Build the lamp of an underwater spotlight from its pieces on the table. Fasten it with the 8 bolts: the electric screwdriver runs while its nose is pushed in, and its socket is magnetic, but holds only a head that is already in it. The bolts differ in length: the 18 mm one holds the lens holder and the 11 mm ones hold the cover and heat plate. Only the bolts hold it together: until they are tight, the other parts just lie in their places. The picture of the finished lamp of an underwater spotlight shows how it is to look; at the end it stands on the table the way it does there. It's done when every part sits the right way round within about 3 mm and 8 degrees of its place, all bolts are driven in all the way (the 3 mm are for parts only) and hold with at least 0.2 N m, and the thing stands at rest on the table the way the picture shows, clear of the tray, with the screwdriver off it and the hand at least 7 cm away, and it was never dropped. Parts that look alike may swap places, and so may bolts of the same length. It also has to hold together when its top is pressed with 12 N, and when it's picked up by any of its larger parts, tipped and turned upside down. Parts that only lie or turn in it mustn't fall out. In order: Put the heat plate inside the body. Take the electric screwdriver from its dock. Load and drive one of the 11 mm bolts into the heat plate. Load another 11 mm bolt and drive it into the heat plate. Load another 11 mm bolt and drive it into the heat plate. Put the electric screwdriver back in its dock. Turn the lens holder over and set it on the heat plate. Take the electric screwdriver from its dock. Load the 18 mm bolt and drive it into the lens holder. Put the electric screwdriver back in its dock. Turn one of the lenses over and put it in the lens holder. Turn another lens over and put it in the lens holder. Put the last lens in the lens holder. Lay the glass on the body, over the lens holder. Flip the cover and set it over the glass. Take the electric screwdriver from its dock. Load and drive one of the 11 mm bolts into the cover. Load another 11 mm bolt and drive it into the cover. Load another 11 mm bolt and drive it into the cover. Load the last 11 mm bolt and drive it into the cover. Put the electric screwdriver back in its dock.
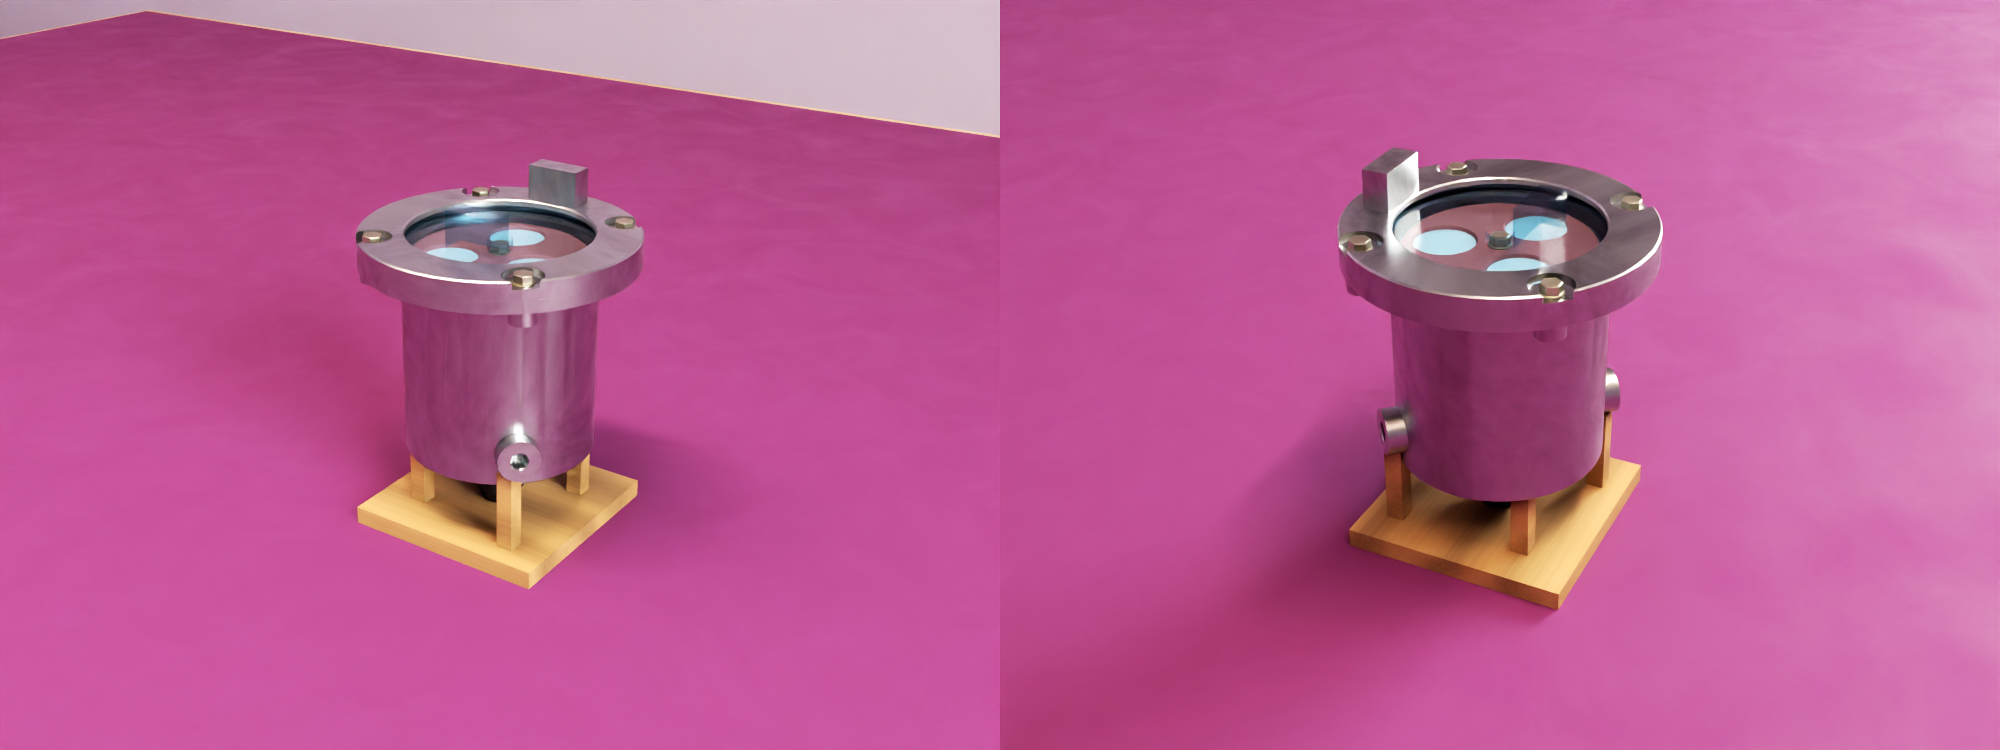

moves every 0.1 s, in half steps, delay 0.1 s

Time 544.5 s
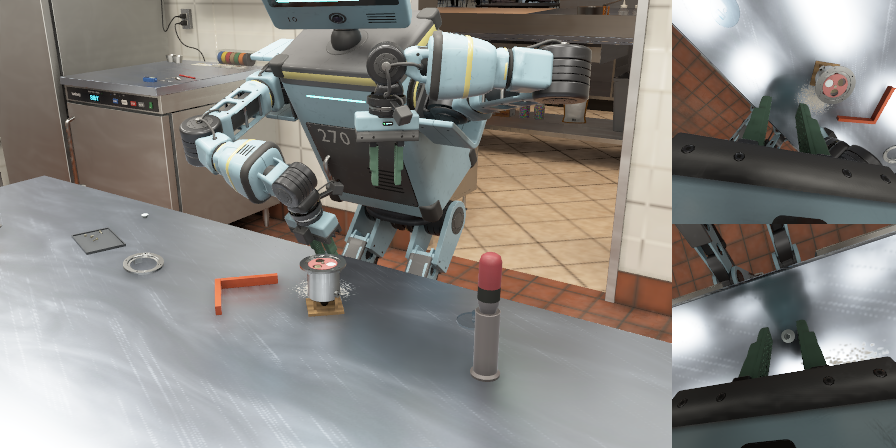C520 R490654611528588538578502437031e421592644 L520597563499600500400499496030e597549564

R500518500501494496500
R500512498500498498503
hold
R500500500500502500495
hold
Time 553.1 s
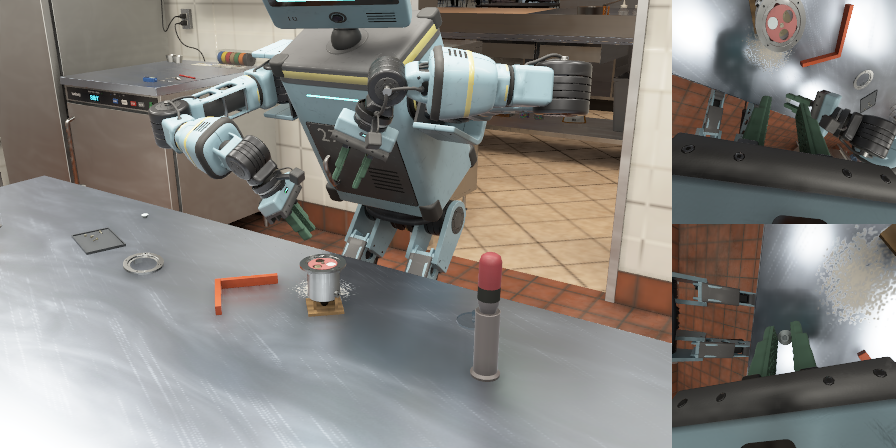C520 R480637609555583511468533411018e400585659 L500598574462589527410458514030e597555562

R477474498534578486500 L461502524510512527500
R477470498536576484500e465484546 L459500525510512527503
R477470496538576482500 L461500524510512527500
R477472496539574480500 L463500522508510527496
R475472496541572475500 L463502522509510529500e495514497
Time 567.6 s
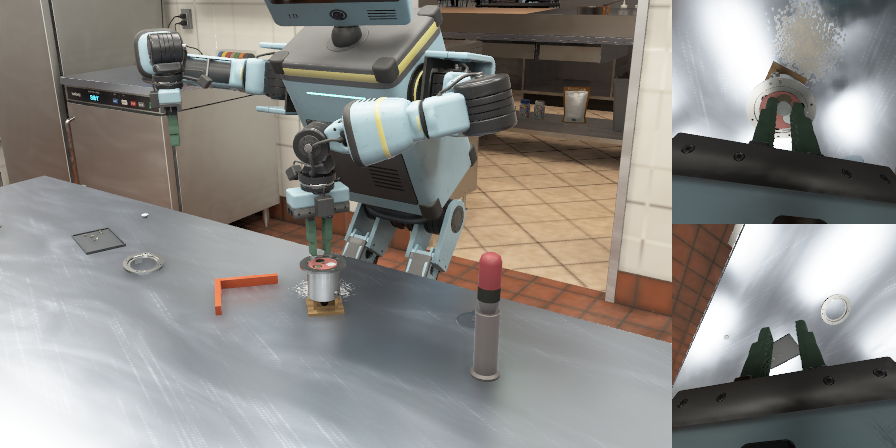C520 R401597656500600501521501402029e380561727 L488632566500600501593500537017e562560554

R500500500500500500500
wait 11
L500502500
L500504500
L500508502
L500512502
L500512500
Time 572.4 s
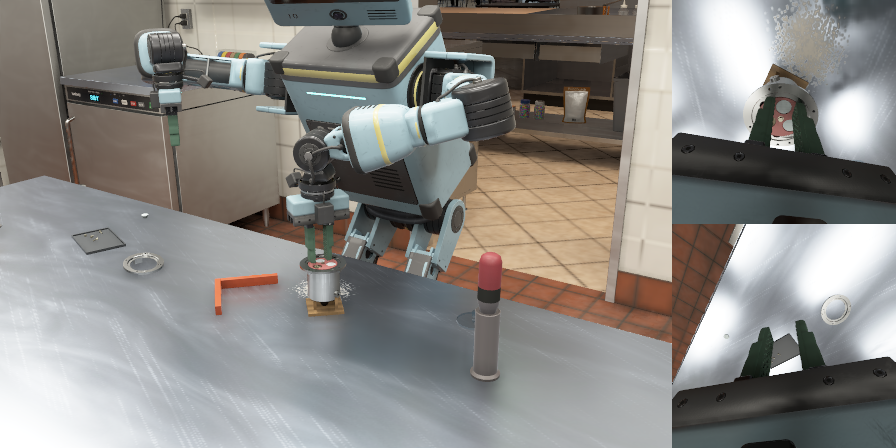C520 R401597656500600501521501402029e380561727 L488636567499600501593500537022e561562553

L498488502
L498476502500500500506
L500464502
L502460502
L500470502
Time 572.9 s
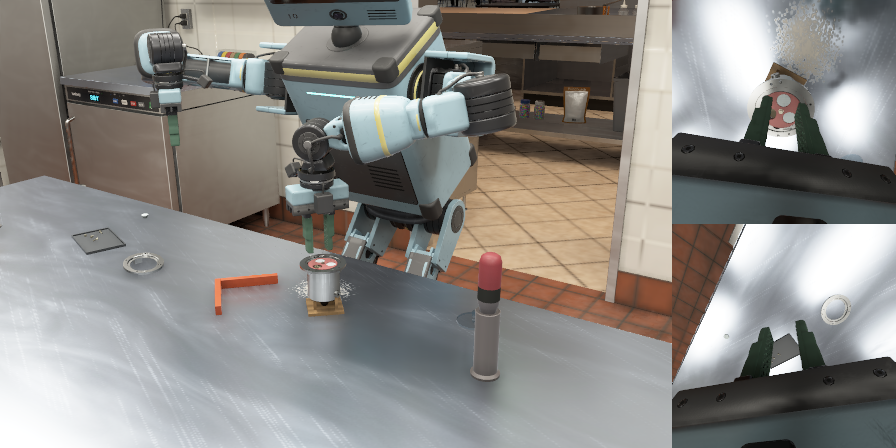C520 R401597656500600501521501402029e380561727 L487629567499600500593500537028e562559554

L500482500
hold
L500498500500500500505
L500500500
L500500500500500500497
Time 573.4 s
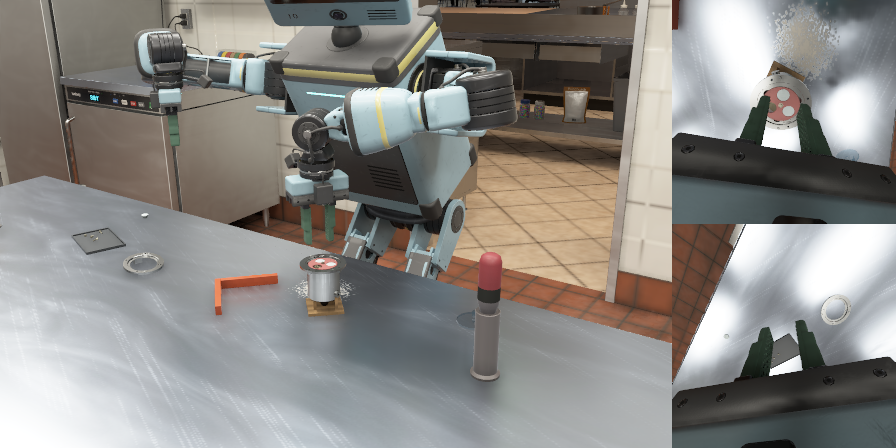C520 R401597656500600501521501402029e380561727 L487626567499600500593500537033e562558554

hold
hold
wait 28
R495506505500504500500 L504496499500492500500
R488514514500512500503 L510492498500480500500e511490502
R478528530500524500500e507514541 L516484499500458500500
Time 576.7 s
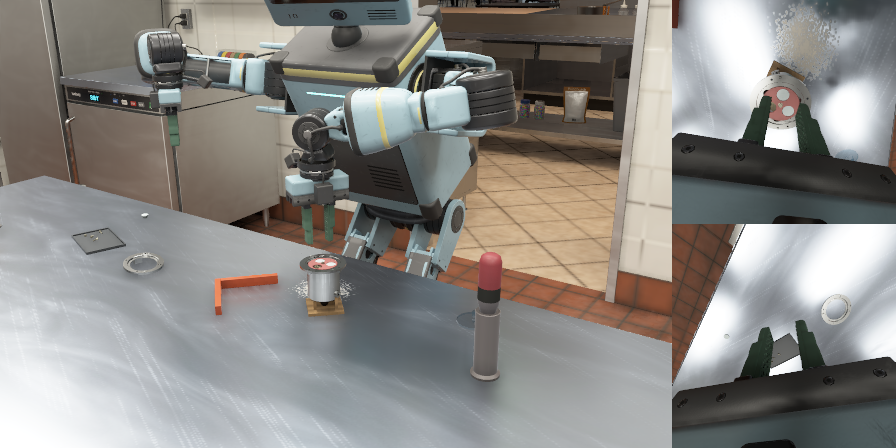C520 R401597656500600501520501402029e380561728 L488626567499600500592500539030e563558554

R468540543500536500505 L524478498500438500500e527484504
R462552555500546500500 L532474497500424500500
R457550559498552500503 L534464495498414500500
R455556564500554500500 L538470496500410500500e538484508
R455554564500554500503 L538468496502408500500
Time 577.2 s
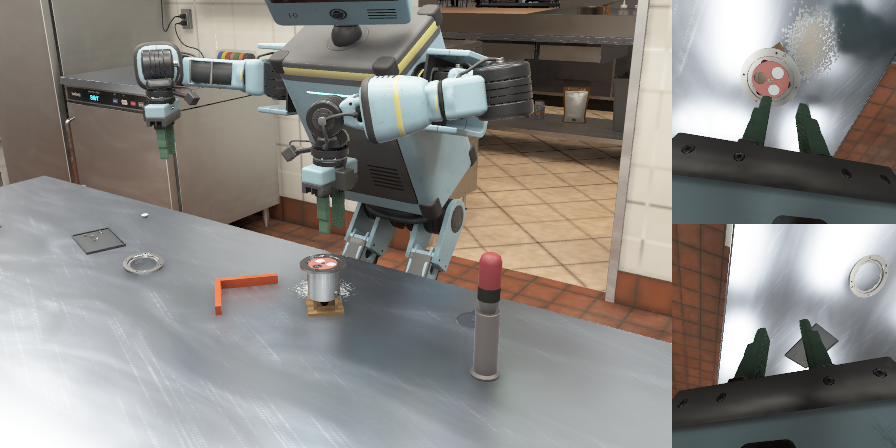C520 R392608668500600500484500401037e384566744 L495619566499600500554501584030e571554555

R456554566500554500500 L538468496502408500500
R456552566500554502503 L536468494500408500500e538484510
R457554563500554502500e537504555 L536468494500410498500
R455558562500554500503 L538468494502410498500e539486514
R455558562500554500500 L540470496502410500500
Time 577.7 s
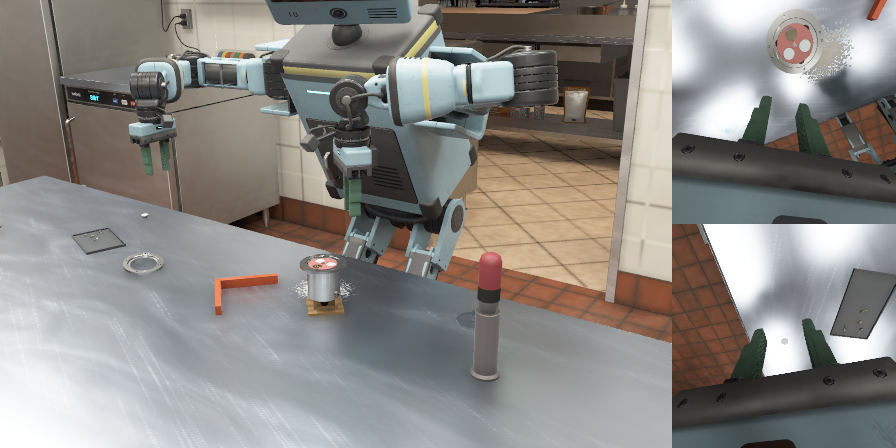C520 R380623686500600500437500422043e394569762 L505610565499600500470500595030e582550558

R455554560500554500500 L538466496500408500500
R457556559500552500500 L536468496500408500500e537490514
R457556559500550502504e520498523 L536468496500410498500
R463548550500542502500 L532470497500418498500
R474540539500532500500 L528476498500428500500
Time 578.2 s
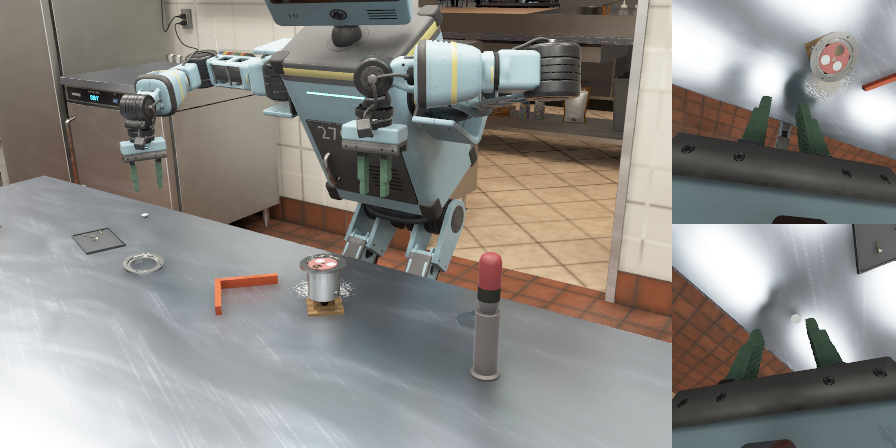C520 R368639703500600500407500463050e401569771 L515601564499600500408499539030e593548562

R485528521500518500500 L522480497500446500500
R493518509500508500500 L514488498500466500500e512508502
R496508503e500502500 L506494499500484500500
hold
hold
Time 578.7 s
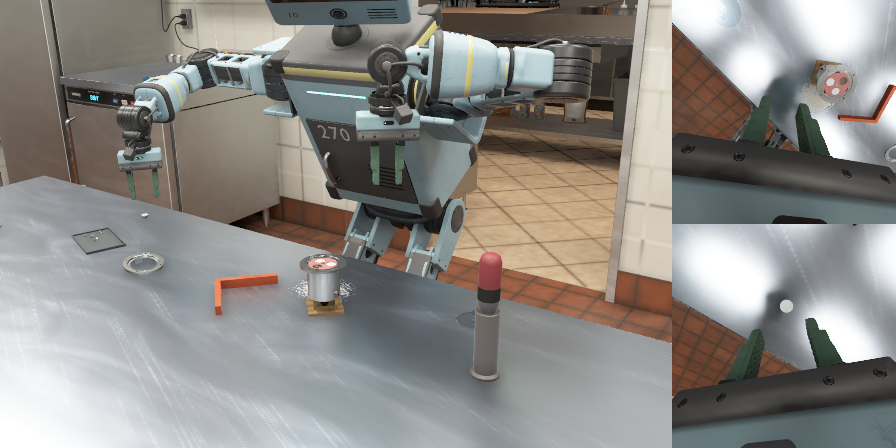C520 R364646708501600500402501479050e402569771 L520597563499600500400499496030e597549564

R500498498
hold
hold
hold
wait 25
R500504498500508500492
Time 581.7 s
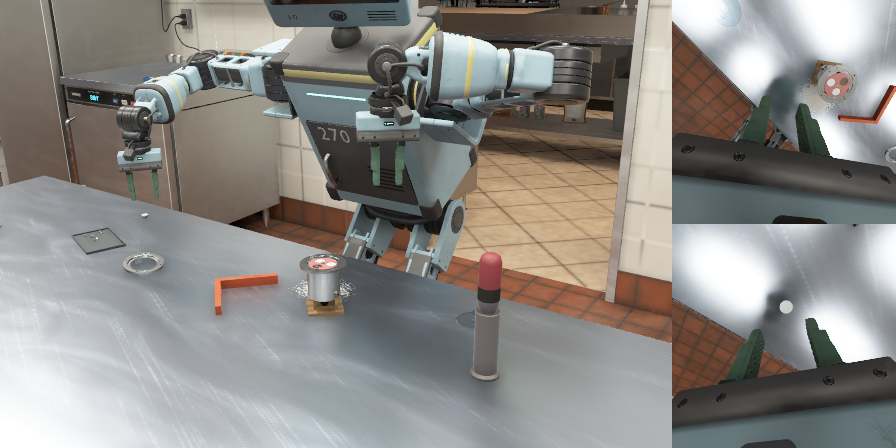C520 R364646708501600500402501478050e402569771 L520597563499600500400499496030e597550564

R499512494500522502500
R498524488500534502487
R498536484500542500500
R498540486500538500500
R499536492500522500500
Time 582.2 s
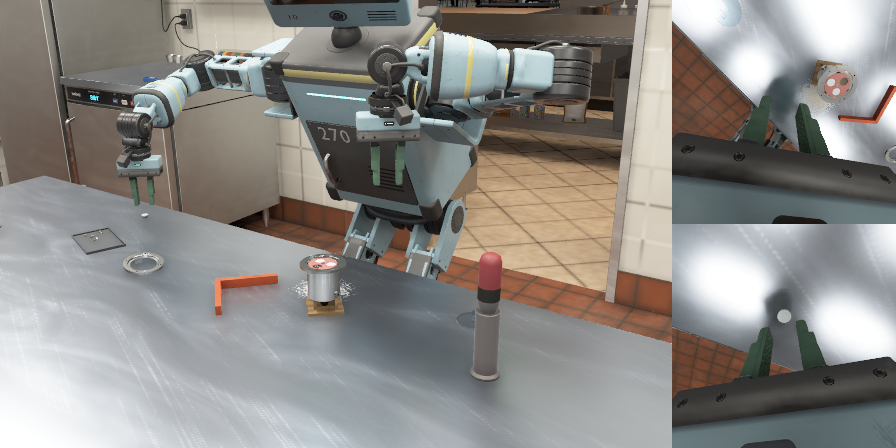C520 R363651706500600500400500502030e399570769 L520597563499600500400499496030e597550564

R498524498
R500514500
R500506500500500500503
hold
R500500500500500500496
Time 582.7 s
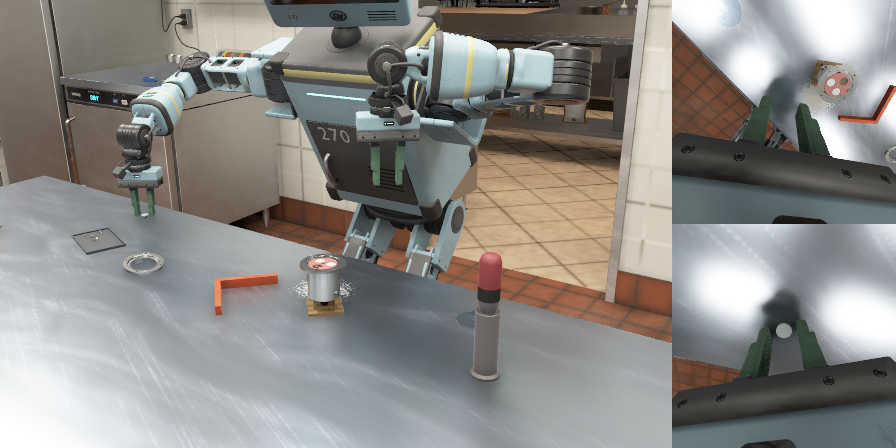C520 R363657705500600500401500512033e397571766 L520597563499600500400499496030e597550564

hold
hold
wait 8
R500500500500500500497
hold
R500500500500500500497
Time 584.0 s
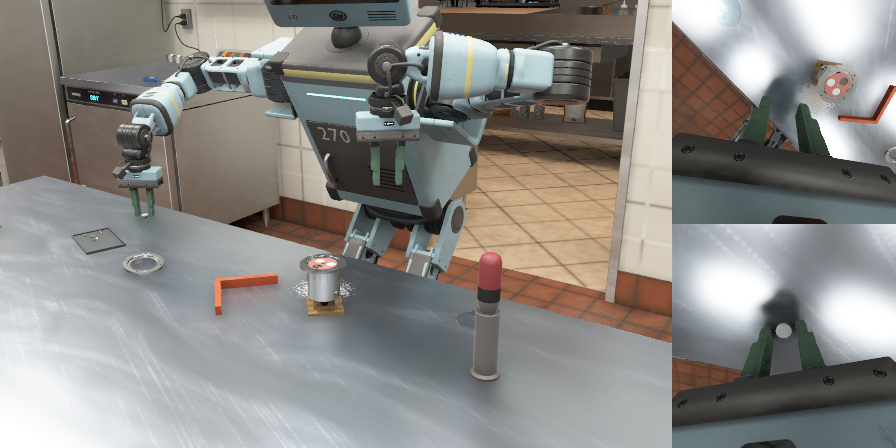C520 R363657705500600500401500512026e397571766 L520597563499600500400499496030e597550564

hold
R500500500500500500497
hold
R500500500500500500497
hold
R500500500500500500497
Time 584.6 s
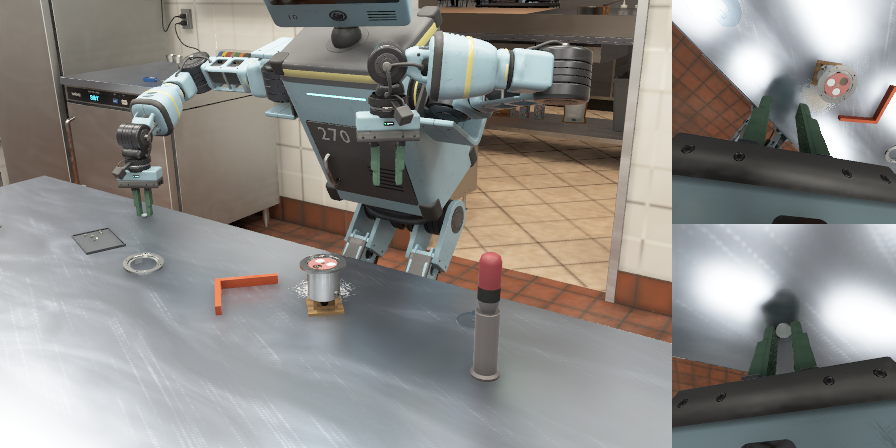C520 R363657705500600500401500512018e397571766 L520597563499600500400499496030e597550564

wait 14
R500496500
R500488500
R504472497500496500500
R507458491500490500500
R517444477500478500500
R528436461500462500500
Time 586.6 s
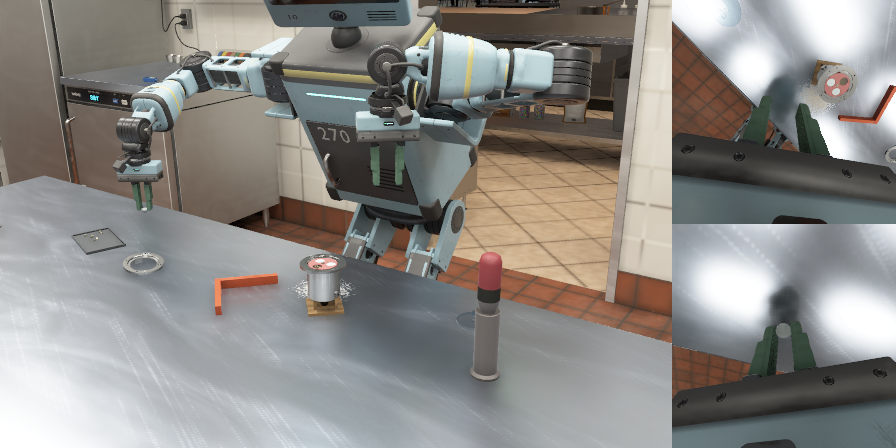C520 R364652704500600500400500508018e398570768 L520597563499600500400499496030e597550564

R538434447500446500500
R547434438500434500500
R551434435500428498500
R549432436502428498500
R549434436502430500500
